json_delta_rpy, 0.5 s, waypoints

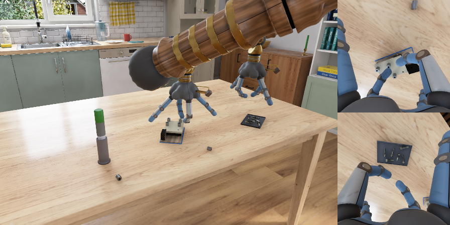R 570 -390 129, 0 0 -100, 38 92 0, 24, tips 0 -22 163, 144 0 159, 0 22 163, -144 0 160. L 681 -24 81, 1 0 -100, -86 51 -1, 25, tips 0 22 163, 146 0 158, 0 -22 163, -146 0 158. Base. Camera 19 726 524, 66 -65 -38, -70 -71 0

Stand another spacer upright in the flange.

{"right": {"position": {"x": 0.2, "y": -0.1, "z": -0.2}, "thumb": {"thumb_x": 0.0, "thumb_y": 0.8, "thumb_z": 0.2}, "index": {"index_x": 1.8, "index_y": 0.0, "index_z": -1.7}, "middle": {"middle_x": 0.0, "middle_y": 0.1, "middle_z": 0.2}, "ring": {"ring_x": -2.8, "ring_y": 0.0, "ring_z": -2.6}}, "left": {"position": {"x": -107.3, "y": 18.8, "z": -5.1}, "rotation": {"roll": 0.1, "pitch": 0.4, "yaw": -15.0}, "thumb": {"thumb_x": 0.0, "thumb_y": 0.1, "thumb_z": 0.0}, "index": {"index_x": -0.5, "index_y": 0.0, "index_z": 0.6}, "middle": {"middle_x": 0.0, "middle_y": -0.5, "middle_z": 0.3}, "ring": {"ring_x": 0.1, "ring_y": 0.0, "ring_z": 0.1}}, "base": {"forward": -0.1, "left": 0.0, "turn_left": 0.0}}
